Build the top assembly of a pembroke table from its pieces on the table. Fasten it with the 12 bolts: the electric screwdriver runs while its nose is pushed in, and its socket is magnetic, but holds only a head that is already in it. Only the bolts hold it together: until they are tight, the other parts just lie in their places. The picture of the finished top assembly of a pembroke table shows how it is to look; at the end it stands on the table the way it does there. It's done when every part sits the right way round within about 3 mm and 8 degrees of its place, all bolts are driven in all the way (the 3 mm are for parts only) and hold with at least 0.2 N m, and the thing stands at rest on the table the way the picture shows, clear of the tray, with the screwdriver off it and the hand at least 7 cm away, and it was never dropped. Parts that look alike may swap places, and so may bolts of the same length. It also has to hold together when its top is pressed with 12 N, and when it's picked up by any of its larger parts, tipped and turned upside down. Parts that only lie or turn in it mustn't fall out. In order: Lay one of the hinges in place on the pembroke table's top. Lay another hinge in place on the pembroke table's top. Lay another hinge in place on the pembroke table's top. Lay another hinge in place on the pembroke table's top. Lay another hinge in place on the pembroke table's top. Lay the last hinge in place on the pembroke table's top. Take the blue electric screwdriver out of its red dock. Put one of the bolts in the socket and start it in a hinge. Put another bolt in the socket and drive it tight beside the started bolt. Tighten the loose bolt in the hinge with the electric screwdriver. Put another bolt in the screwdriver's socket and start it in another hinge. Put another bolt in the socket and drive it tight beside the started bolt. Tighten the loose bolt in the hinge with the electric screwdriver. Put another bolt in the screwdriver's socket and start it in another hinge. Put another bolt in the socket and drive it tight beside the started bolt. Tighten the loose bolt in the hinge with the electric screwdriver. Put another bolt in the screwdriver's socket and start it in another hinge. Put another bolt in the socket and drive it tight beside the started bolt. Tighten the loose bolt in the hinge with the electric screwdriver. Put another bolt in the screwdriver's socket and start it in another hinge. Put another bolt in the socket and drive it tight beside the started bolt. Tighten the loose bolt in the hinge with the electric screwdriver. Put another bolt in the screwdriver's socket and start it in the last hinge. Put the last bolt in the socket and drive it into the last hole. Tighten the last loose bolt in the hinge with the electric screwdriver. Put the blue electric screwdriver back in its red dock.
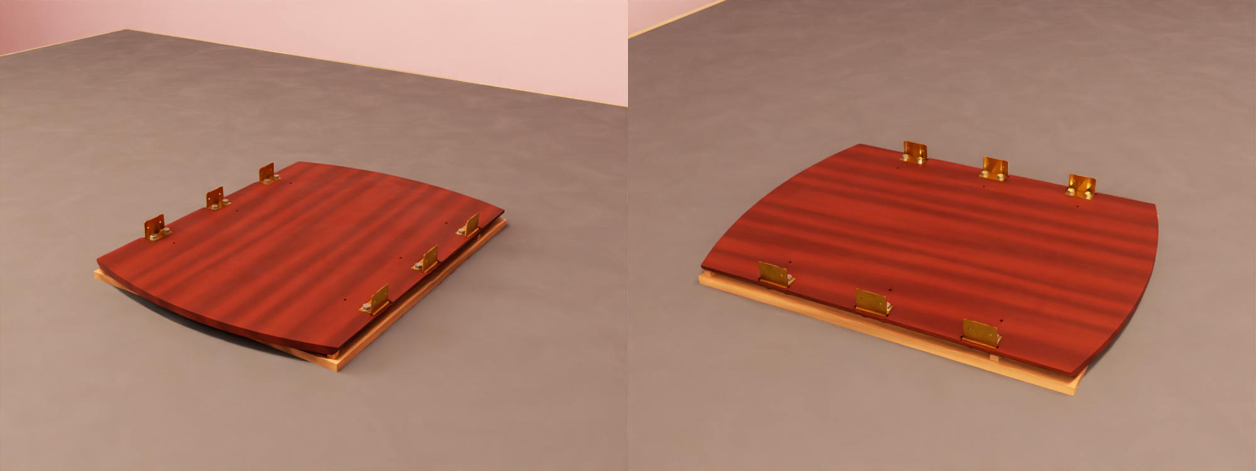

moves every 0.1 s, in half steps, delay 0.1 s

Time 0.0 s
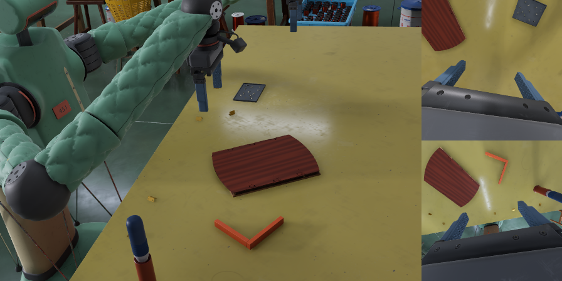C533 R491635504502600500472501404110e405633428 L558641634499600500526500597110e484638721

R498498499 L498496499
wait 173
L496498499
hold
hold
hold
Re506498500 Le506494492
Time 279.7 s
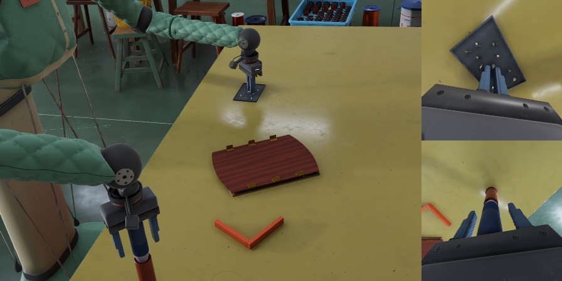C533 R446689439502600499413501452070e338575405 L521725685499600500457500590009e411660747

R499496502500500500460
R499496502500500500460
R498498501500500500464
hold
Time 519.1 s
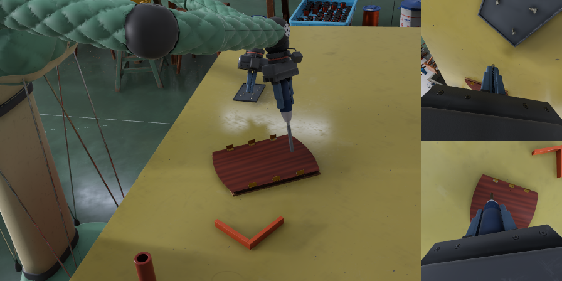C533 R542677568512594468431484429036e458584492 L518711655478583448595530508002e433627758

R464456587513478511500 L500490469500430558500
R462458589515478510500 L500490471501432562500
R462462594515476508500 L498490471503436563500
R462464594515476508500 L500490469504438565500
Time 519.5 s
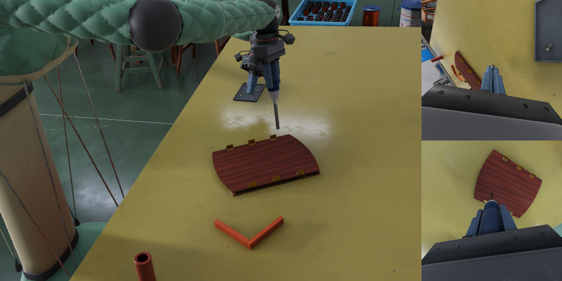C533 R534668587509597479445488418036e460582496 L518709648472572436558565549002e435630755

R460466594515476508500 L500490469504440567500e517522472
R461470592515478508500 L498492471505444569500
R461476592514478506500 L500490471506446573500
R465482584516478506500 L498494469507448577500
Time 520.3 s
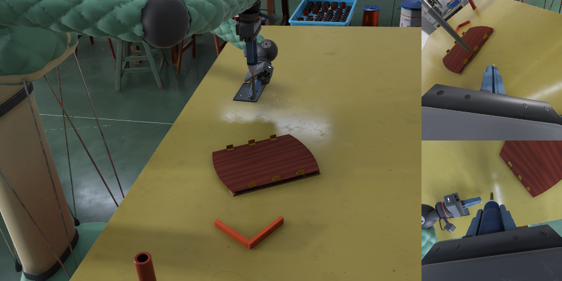C533 R522662621503600500472500404036e463585509 L519706635466544417434552555002e438636748

L500494471510466582500
L499496473510470580500e524516466
L498496469510472580500
L498494471509478570500
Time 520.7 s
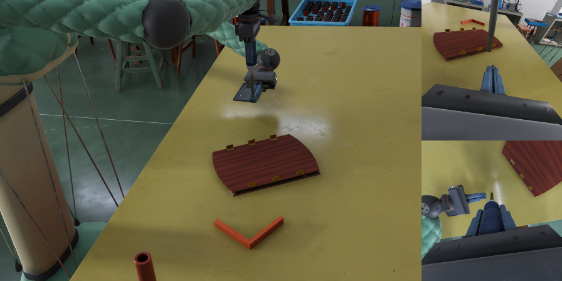C533 R521663622503600500473501404036e464586510 L519705629464529411407498537002e441638744

L496492470507484556500
L495490474504488538500
L494490477501492520500
L494492485
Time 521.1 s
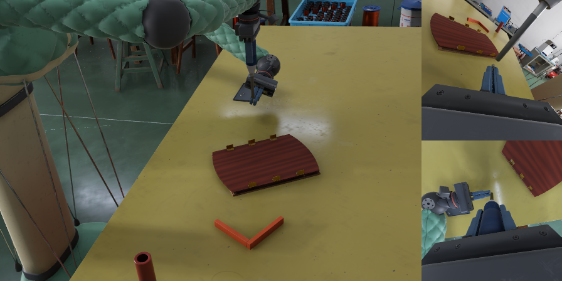C533 R521663622503600500473501404036e464586510 L519704623465520408411462526002e443640741

L496494493501500502500
hold
hold
hold
hold
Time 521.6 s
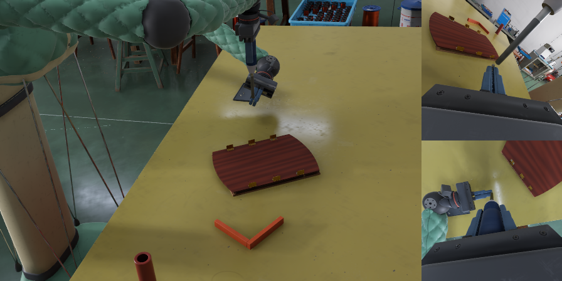C533 R521663622503600500473501404036e464586510 L519703621465519408412460525002e443641740

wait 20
L498496499
L496492499
L496488501
L496486501
L496486499
L496486499
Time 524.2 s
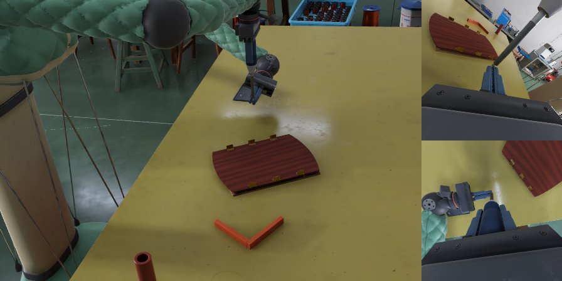C533 R521663622503600500473501404036e464586510 L519702622465519408412460525002e443640741

L494490500
L494492500
L494494500499500496500
L498494501495500481500
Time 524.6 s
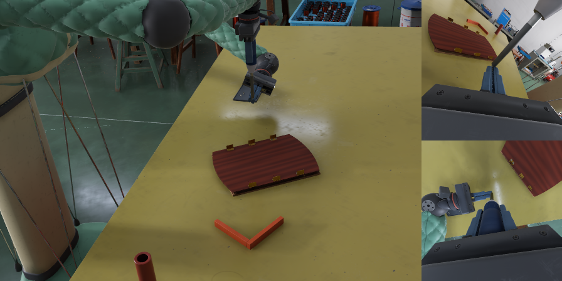C533 R521663622502600500473501404036e464586510 L518701622465520408412460525002e443639742

L502496499491500467500e500510492
L503496497488500466500
R498498499499492498500 L503496497489500468500
R498500499499458498500 L501496498491500469500
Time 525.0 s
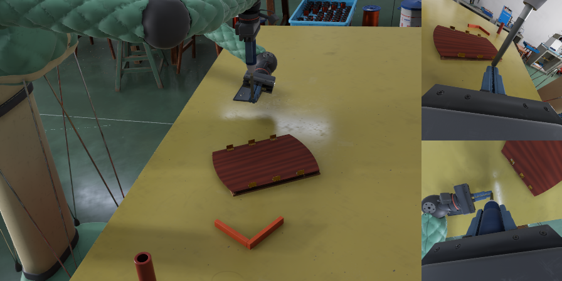C533 R521662622502600500473501404036e464586510 L519701622469521407406479526002e441640743

R498498499501424498500 L501494498493500473500
R498498499501404498500 L501494498494500485500
R498498499499418498500
R498498499500490500500
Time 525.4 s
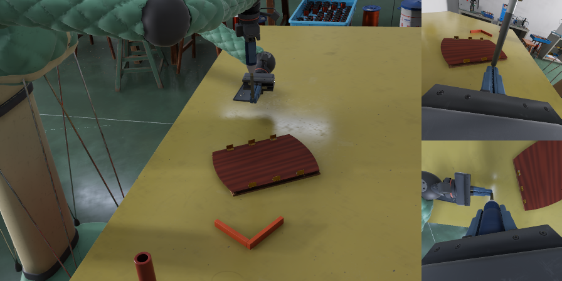C533 R521663623502600502520501402036e464584510 L520701622473521406404497527001e439642743

R498498499500564500500 L498494501500500500500
R498498499500598500500
R498498499500604500500 L496494499
R496498499500602500500 L497494497
